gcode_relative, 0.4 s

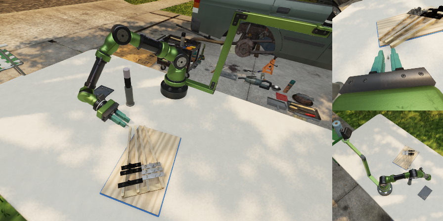R 381 -73 24, -8 92 -39, 100 8 -1, 21. Camera 721 275 562, -66 -29 -69, -47 88 8

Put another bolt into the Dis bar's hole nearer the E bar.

G91 G1 X-1.1 Y0.5 Z-6.9
